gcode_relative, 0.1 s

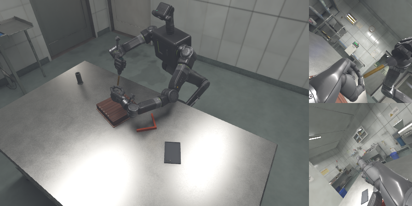R 521 184 370, -39 92 -11, 89 40 20, 0, tips 65 95 80, 22 49 74, 5 47 74, -12 45 73, -29 49 75. L 594 122 192, -52 -85 4, -84 50 -22, 0, tips 18 -39 106, 19 -52 107, 7 -45 64, -10 -43 57, -22 -42 52. Base. Camera 1042 1152 1059, -43 -59 -68, -81 59 1

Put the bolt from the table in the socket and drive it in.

T2 G91 G1 X0.0 Y0.0 Z0.0 A0.0 B0.0 C0.0 S0.5
